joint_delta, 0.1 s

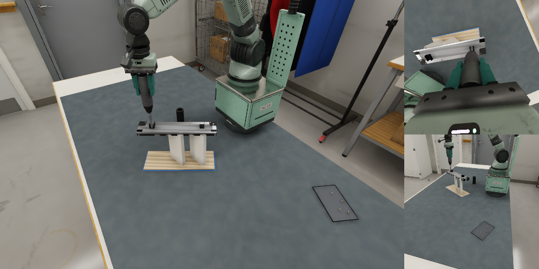R joints -16 26 -16 93 8 61 121, 496 8 1110, 1 0 -100, 84 -54 1, 36. Camera 703 676 1482, -42 -64 -65, -84 55 0

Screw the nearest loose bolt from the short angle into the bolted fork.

R496504499499496502505464
